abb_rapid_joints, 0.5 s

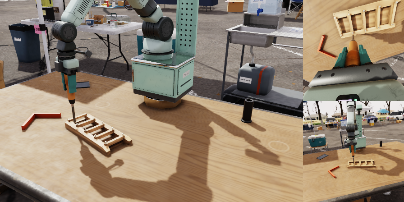R joints 13 37 -2 102 3 39 -2, 482 -157 203, 3 0 -100, 27 96 1, 34. Camera 1232 675 616, -78 -47 -40, -52 86 0
MoveAbsJ [13.2,37.4,-2.4,102.1,3.1,38.5,-1.9], vmax, fine, tool0;
g_MoveTo 34.0;

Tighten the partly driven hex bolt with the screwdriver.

MoveAbsJ [13.3,37.0,-2.3,104.4,3.2,36.5,-2.0], vmax, fine, tool0;
g_MoveTo 0.0;
